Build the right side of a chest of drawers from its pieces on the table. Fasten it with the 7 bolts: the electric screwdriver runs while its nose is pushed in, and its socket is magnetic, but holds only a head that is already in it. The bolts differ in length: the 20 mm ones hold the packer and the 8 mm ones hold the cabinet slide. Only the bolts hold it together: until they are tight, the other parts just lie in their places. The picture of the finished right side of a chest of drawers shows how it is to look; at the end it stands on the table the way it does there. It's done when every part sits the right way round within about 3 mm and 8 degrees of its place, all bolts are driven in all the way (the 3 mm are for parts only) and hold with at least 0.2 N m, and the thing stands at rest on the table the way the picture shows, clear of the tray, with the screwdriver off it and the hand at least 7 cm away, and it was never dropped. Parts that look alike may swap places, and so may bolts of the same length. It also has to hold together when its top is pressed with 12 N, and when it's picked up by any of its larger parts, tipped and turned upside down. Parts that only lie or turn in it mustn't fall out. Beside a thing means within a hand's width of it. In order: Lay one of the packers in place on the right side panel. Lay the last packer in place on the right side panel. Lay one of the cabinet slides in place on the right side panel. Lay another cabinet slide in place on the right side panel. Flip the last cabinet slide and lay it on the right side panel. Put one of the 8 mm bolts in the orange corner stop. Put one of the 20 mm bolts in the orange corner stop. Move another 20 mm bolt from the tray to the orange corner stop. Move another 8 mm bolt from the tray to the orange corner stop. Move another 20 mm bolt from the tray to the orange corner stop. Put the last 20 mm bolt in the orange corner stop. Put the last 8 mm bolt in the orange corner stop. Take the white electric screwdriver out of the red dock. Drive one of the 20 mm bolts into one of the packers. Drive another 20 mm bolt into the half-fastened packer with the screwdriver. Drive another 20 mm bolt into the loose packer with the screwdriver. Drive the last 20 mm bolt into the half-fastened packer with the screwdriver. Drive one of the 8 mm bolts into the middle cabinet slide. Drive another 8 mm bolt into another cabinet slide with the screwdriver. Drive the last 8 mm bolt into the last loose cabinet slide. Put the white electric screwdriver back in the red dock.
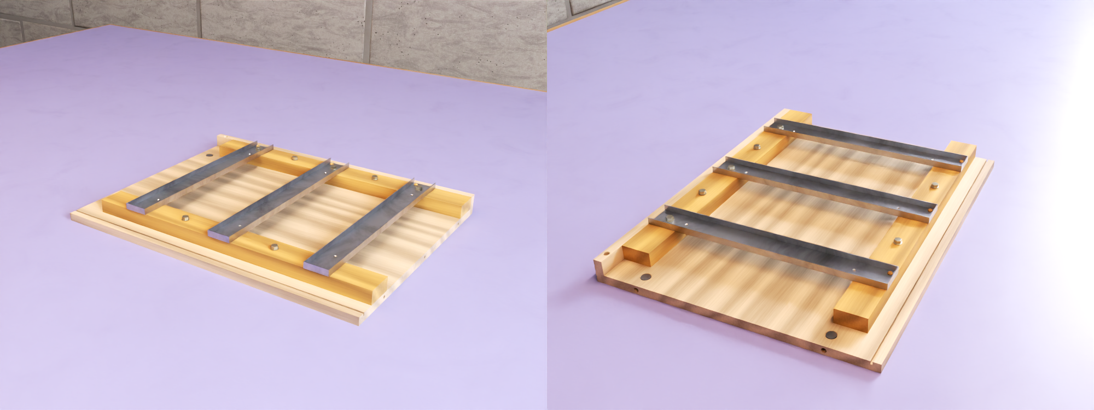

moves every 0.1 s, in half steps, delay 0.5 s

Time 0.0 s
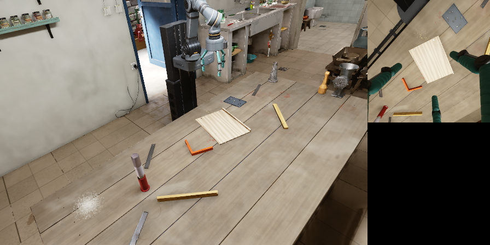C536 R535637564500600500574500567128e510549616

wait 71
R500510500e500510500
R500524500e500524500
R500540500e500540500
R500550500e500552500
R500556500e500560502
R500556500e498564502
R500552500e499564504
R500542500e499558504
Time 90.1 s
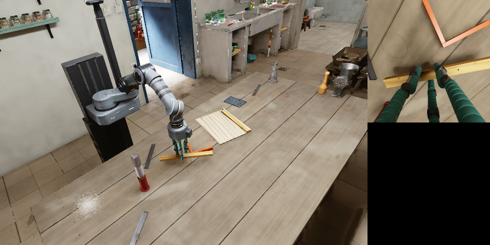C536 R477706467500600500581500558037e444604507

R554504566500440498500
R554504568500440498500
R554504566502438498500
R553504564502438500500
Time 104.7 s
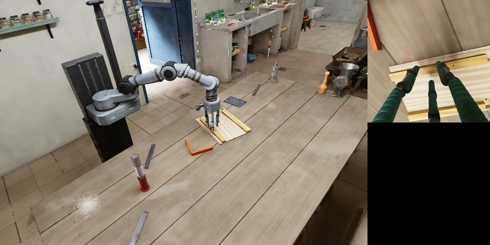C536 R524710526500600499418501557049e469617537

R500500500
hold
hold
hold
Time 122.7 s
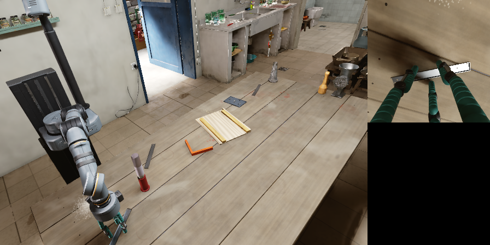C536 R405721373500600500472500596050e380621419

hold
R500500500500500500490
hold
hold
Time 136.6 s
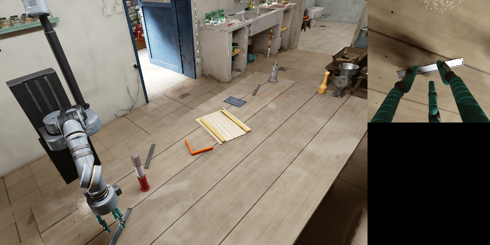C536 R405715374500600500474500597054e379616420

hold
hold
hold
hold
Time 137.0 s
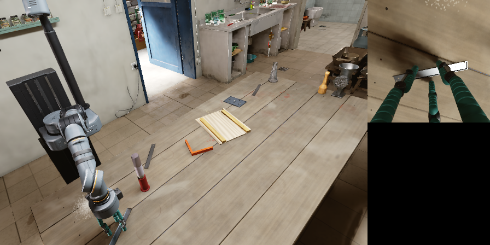C536 R405720374500600500474500597054e379618420

hold
R500502500500498500500
R500506500
R500510498500498500500
R500508498
R500506500
R500506500
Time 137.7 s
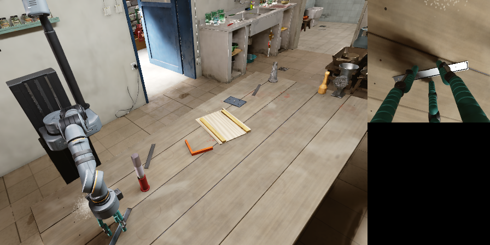C536 R405720374500600500475500597054e379618420

R500506500
R500500500
hold
hold
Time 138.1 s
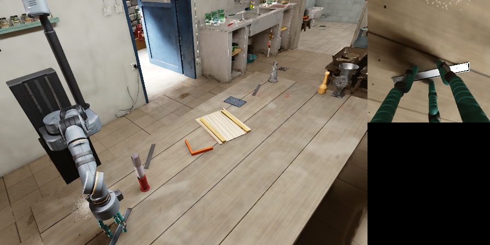C536 R405721374500600500473500596054e380619419

hold
hold
hold
hold
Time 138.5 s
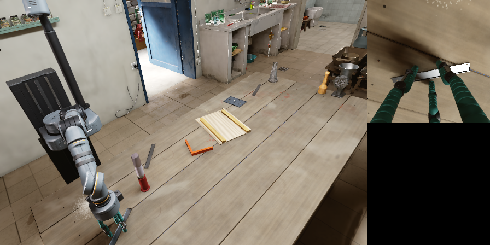C536 R405722374500600500473500596054e380619419

hold
R500500500500500500472
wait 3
R500500500
hold
hold
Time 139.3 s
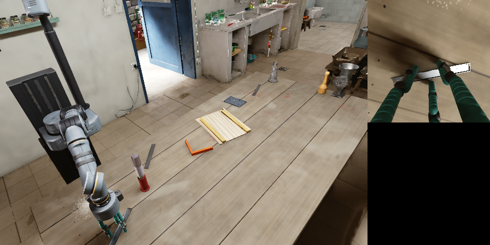C536 R405722374500600500473500596050e380619419

hold
hold
R500500500500500500490
hold
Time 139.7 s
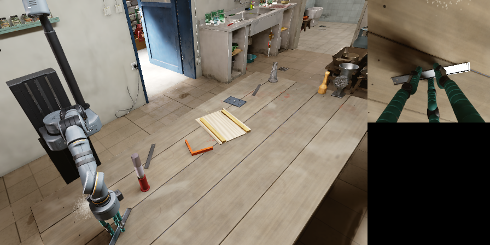C536 R405722374500600500473500596034e380619419

hold
hold
hold
hold
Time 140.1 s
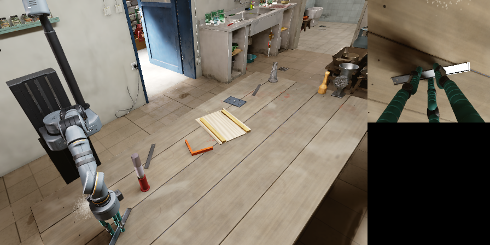C536 R405722374500600500473500596034e380619419

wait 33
R500496500
R500488500
R500482500
R500472500
R500464500
R500454500
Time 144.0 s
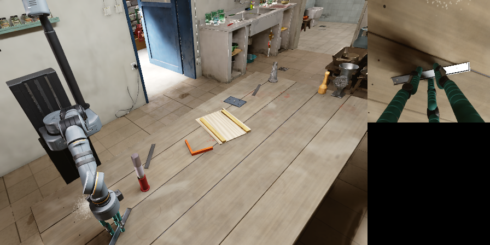C536 R405721374500600500473500596034e380619419

R500448502
R500450502
R500460500
R500476498
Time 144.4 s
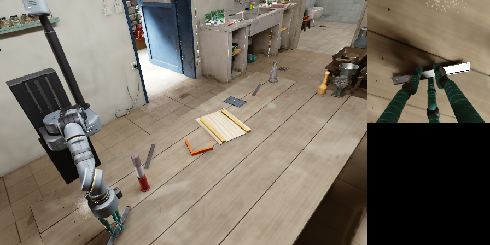C536 R405715374500600499473501596034e379615420

R500490500
hold
hold
hold
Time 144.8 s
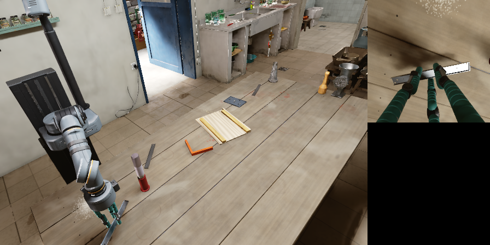C536 R405705374500600499473501596033e378609422

hold
hold
hold
hold
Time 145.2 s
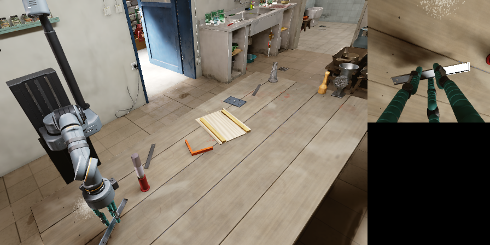C536 R405704374500600500473500596033e377609422

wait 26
R500498500
R500496500
R498494500
R493480506
R490462510
R485440518
R479422523
R475410526
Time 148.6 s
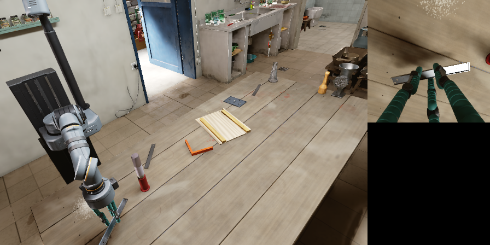C536 R405703374500600500473500596033e377608422

R474404528
R472402529
R472402529
R476406528
